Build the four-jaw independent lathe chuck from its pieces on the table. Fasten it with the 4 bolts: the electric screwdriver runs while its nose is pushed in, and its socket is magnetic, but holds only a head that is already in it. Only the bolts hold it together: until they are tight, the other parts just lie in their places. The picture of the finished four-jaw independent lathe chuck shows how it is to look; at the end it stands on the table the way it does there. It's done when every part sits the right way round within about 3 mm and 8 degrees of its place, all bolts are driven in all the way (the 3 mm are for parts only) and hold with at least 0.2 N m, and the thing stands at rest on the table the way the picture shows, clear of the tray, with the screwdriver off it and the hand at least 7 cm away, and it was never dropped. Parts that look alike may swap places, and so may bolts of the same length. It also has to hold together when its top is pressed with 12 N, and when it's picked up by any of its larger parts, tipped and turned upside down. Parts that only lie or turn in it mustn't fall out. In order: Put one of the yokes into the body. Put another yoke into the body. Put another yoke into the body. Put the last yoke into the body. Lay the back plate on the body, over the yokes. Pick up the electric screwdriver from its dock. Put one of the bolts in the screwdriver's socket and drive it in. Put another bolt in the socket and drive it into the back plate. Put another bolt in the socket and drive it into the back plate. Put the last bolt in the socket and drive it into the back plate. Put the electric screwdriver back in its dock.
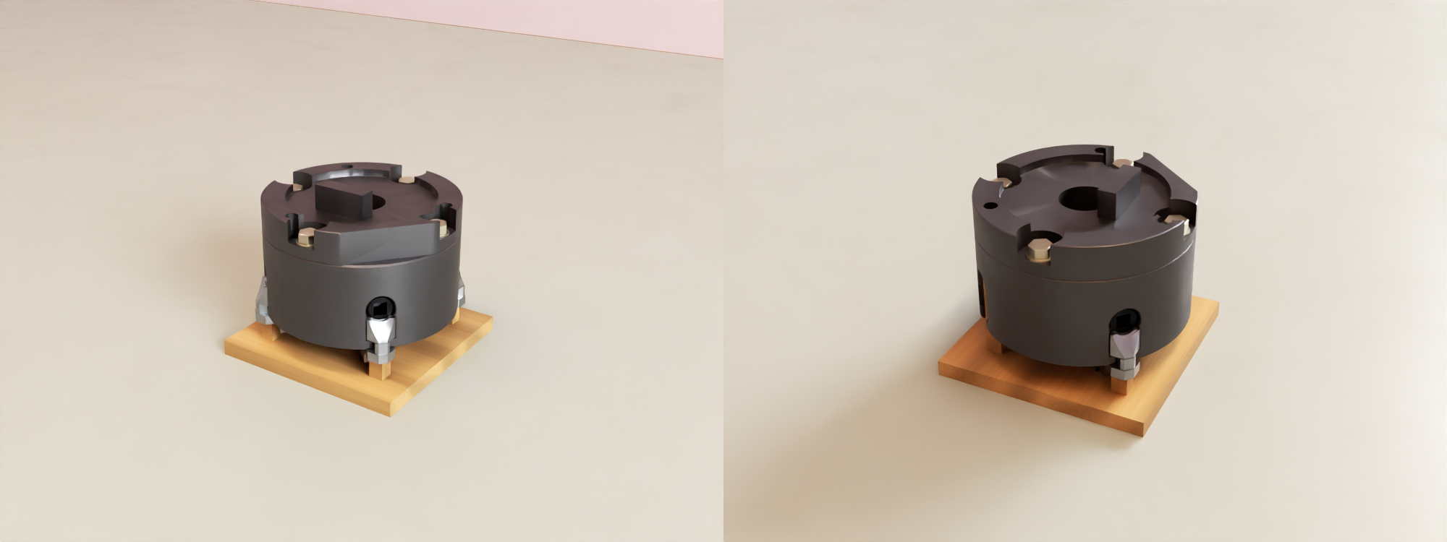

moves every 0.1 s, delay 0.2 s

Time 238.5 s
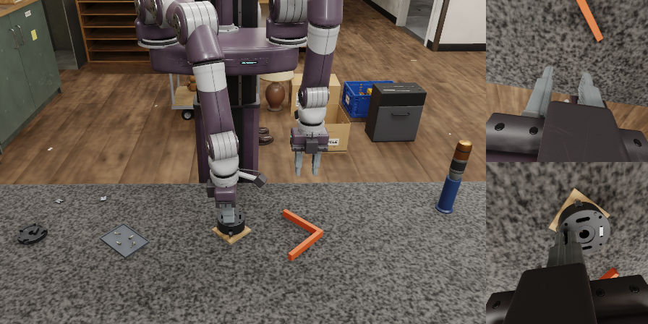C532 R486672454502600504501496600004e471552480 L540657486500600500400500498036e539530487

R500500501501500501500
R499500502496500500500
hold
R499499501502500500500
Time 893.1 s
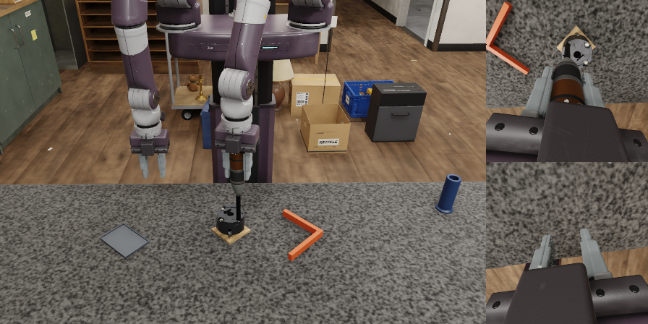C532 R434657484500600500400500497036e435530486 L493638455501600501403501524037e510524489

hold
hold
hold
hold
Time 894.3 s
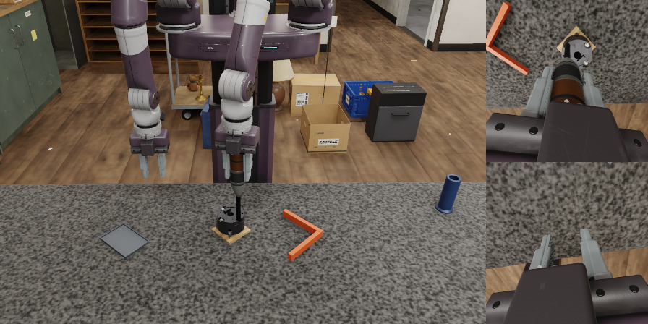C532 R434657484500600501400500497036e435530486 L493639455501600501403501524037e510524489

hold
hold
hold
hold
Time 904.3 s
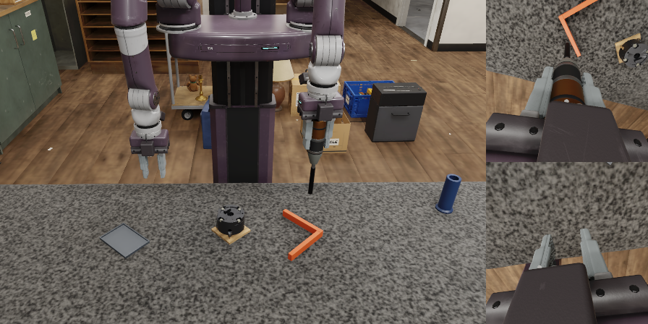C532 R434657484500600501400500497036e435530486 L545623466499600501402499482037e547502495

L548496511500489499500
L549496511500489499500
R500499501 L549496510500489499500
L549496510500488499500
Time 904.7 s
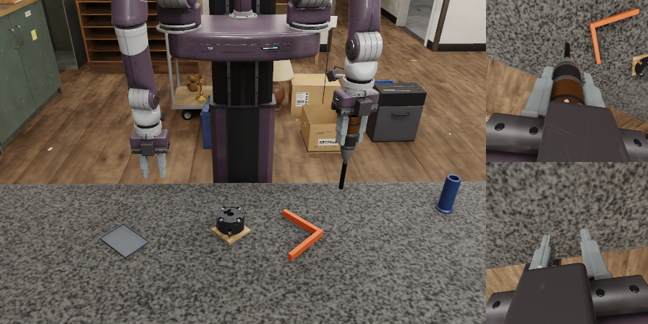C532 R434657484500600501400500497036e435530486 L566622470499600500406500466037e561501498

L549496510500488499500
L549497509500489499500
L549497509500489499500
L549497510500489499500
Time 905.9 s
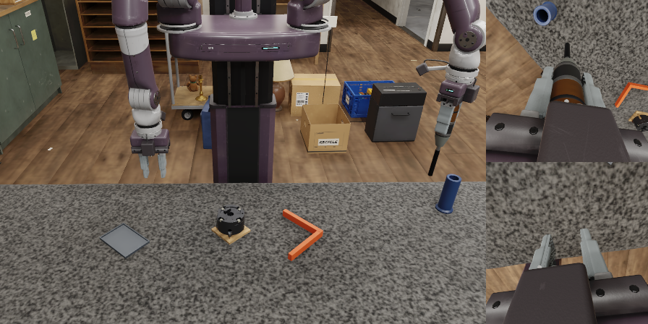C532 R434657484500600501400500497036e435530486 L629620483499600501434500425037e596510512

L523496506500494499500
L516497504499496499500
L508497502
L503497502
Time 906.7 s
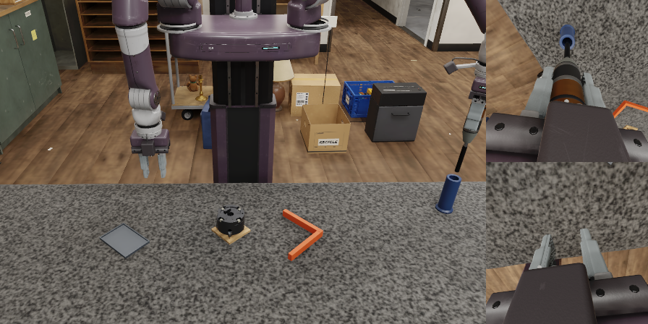C532 R434657484500600501400500497036e435530486 L644619485500600500443500418037e602514514

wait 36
L499498501
L499500501
L498503501
L498507502
L498511502
L498516501
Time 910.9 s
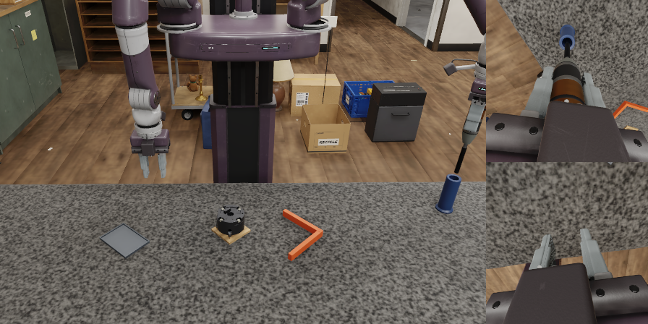C532 R434657484500600501400500497036e435530486 L644621485500600500443500418037e602516514

L498520501
L499523501
L499524502
L499524502
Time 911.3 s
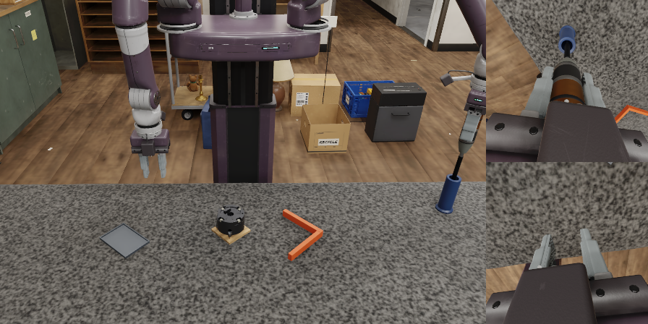C532 R434657484500600501400500497036e435530486 L643630485500600500443500418037e604523512

L498523501
L498520501
L499516501
L499513502
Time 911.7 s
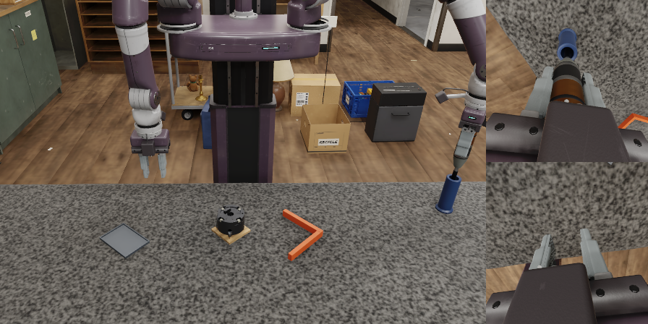C532 R434657484500600501400500497036e435530486 L643642486499600500443500418037e606532511

L499510501
L499507501
L499505501
L499504501
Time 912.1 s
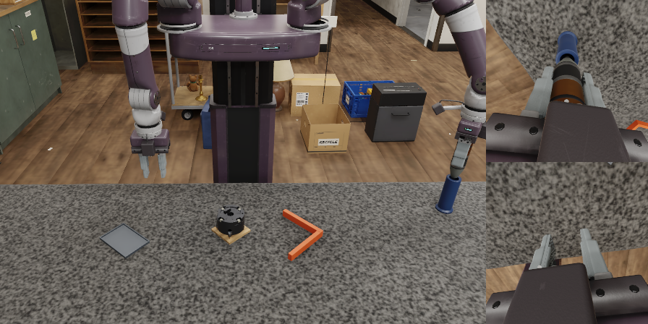C532 R434657484500600501400500497036e435530486 L643648486500600500443500418037e606538511

L499503501
hold
L498499501
hold
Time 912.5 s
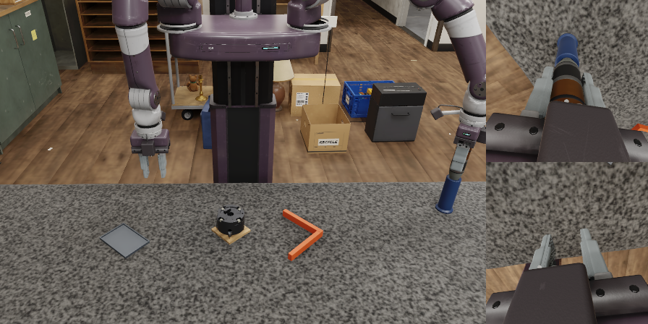C532 R434657484500600501400500497036e435530486 L644650486500600500443500418037e607539511

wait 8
L498499501500500500523
L498500501
hold
hold
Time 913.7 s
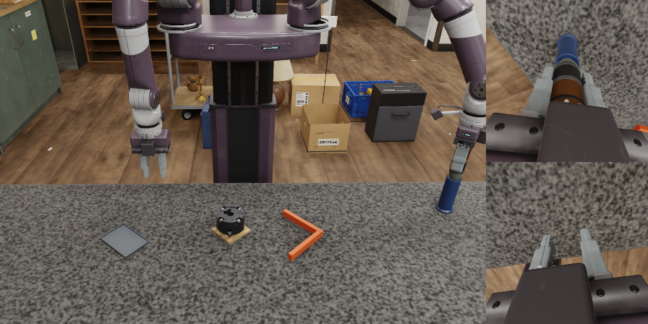C532 R434657484500600501400500497036e435530486 L643651486500600500443500418055e607540511

hold
L500496501
L499493501
L499489501
L499484501
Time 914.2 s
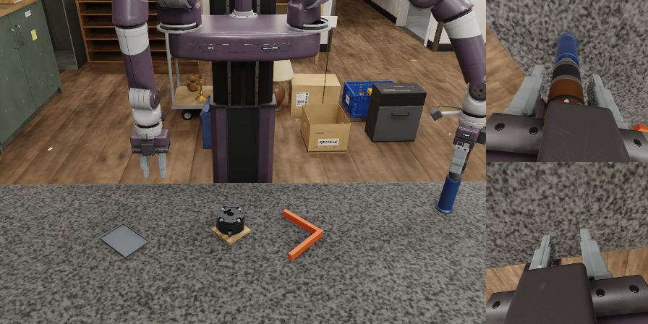C532 R434657484500600501400500497036e435530486 L643650486500600500443500418060e606539511

L499477501
L499471501
L499467501
L499466501
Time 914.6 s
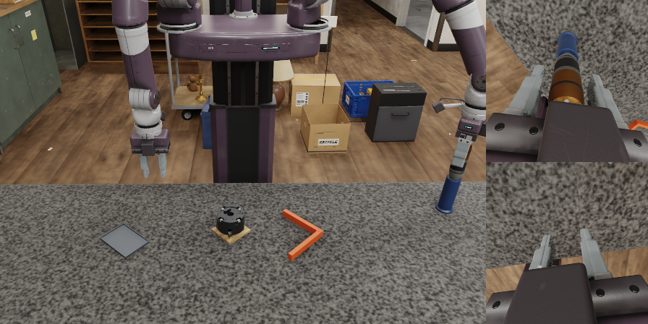C532 R434657484500600501400500497036e435530486 L643642486500600500443500418060e605530512

L499468501
L499473501
L498480501
L498486500
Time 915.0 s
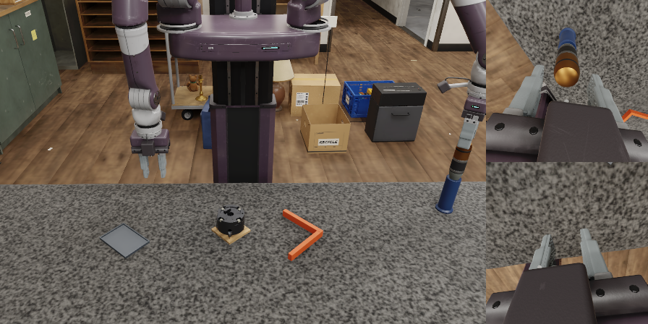C532 R434657484500600501400500497036e435530486 L643628486501600500443500418060e603520513

L499490500
hold
hold
hold
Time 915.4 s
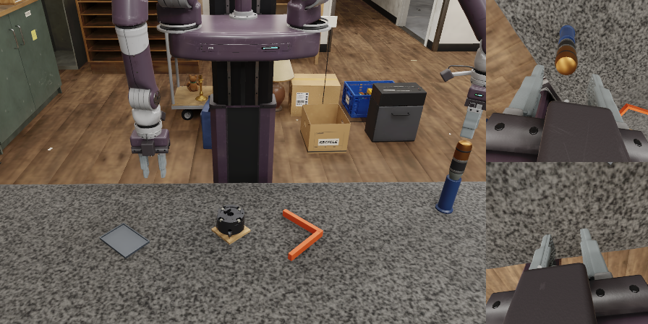C532 R434657484500600501400500497036e435530486 L643623485500600500443500418060e602517514

hold
hold
hold
hold
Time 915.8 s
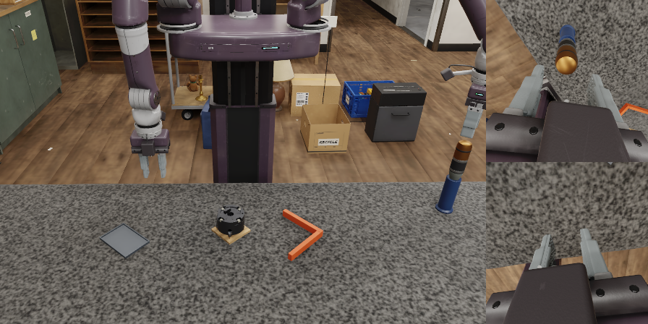C532 R434657484500600501400500497036e435530486 L643623485500600500443500418060e602517514

hold
hold
hold
hold
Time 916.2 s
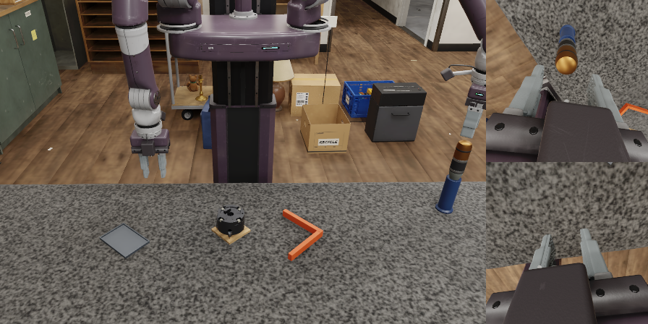C532 R434657484500600501400500497036e435530486 L643623485500600500443500418060e602517514

done
